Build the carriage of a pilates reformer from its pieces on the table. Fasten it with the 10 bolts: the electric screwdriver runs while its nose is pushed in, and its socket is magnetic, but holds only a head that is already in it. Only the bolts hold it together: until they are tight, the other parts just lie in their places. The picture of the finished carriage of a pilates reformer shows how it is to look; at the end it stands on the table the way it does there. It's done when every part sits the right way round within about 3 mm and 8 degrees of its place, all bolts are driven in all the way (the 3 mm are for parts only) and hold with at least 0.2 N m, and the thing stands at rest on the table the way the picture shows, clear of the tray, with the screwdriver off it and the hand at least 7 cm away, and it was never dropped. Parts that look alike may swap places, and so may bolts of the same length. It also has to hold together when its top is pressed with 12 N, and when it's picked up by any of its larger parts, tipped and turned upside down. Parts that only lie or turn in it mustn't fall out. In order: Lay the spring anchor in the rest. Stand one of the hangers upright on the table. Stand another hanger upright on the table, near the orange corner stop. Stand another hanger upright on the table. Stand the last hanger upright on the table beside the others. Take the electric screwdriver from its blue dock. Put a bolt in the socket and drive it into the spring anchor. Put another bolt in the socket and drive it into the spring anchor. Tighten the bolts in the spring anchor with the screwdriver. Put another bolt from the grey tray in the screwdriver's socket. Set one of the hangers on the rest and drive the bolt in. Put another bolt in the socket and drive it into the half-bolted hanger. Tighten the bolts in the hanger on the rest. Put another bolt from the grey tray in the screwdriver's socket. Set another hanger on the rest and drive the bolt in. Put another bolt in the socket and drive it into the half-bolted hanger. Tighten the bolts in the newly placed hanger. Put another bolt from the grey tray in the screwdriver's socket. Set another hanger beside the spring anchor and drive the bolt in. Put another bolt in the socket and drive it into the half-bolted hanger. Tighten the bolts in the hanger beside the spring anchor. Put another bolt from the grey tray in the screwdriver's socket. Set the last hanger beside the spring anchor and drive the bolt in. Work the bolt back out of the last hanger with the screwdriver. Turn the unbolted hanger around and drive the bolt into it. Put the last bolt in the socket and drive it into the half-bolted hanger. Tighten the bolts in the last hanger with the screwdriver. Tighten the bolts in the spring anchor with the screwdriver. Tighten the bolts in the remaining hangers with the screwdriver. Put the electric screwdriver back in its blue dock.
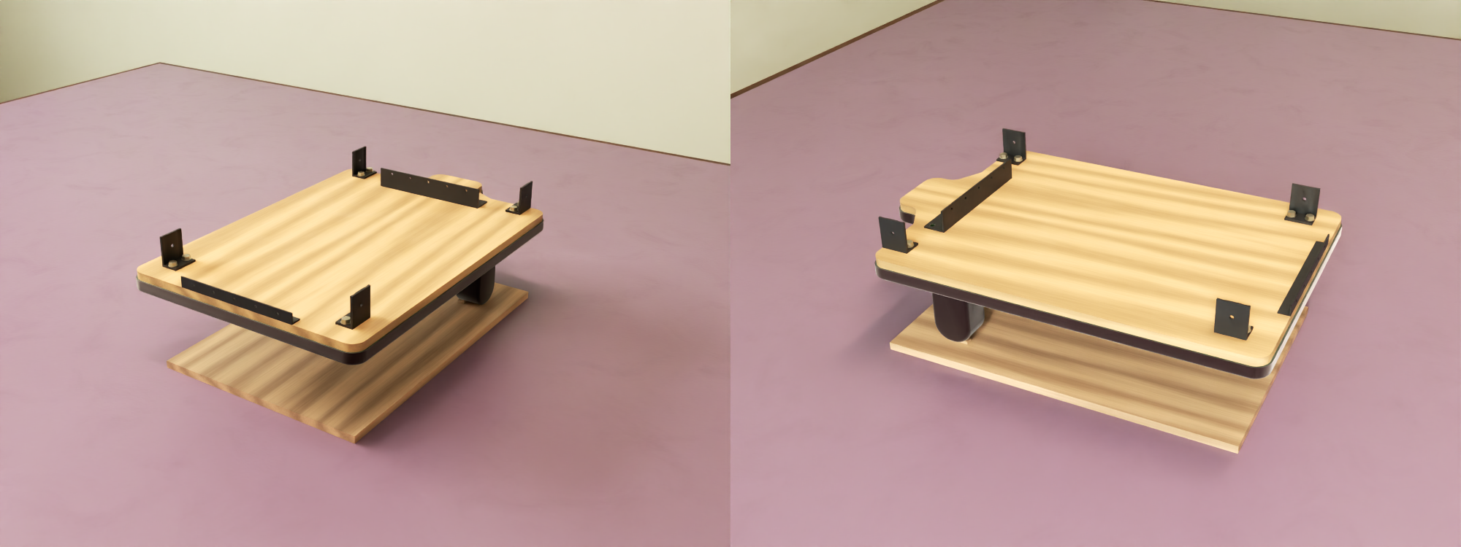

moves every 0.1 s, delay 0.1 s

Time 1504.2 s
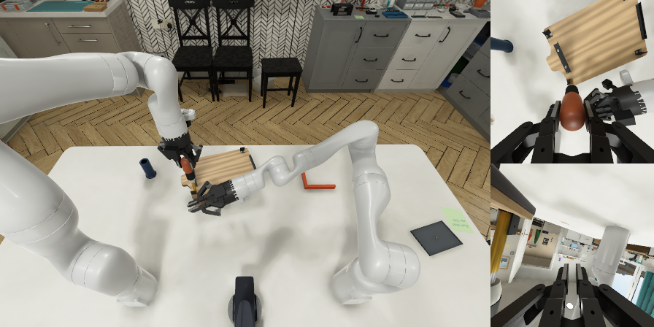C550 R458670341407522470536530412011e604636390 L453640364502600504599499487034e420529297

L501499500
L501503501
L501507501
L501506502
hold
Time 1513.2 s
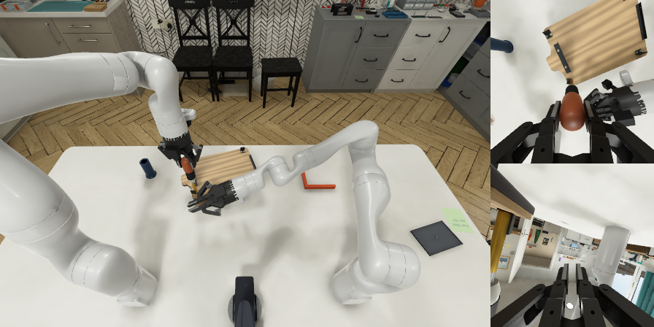C550 R458670341407522470536530412011e604636390 L454640365502600504599499487034e420529297

hold
hold
hold
hold
hold
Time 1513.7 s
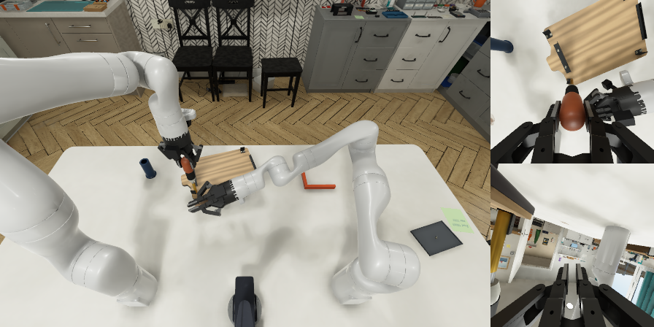C550 R458670341407522470536530412011e604636390 L454640365502600504599499487034e420529297

hold
hold
hold
hold
hold
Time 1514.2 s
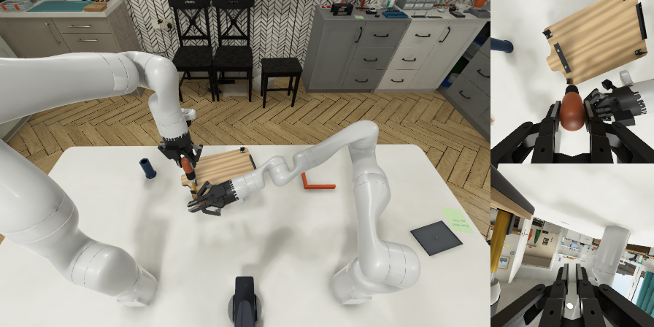C550 R458670341407522470536530412011e604636390 L454640365502600504599499487034e420529297

hold
hold
hold
hold
hold
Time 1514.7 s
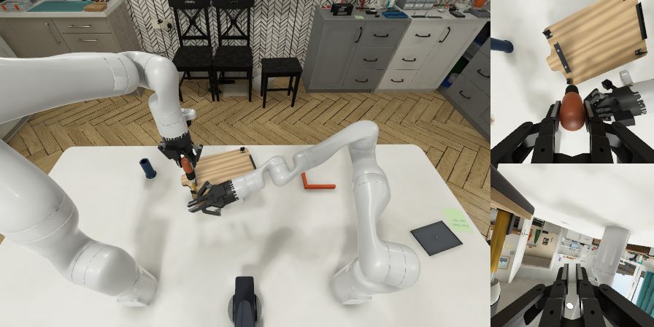C550 R458670341407522470536530412011e604636390 L454640365501600504599499487034e420529297

hold
hold
hold
hold
hold
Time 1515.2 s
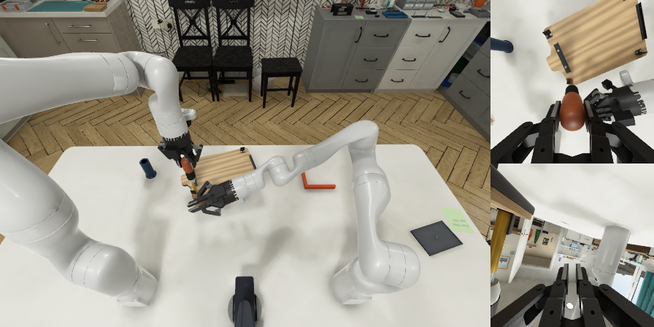C550 R458670341407522470536530412011e604636390 L454640365502600504599499487034e420529297

hold
hold
hold
hold
hold
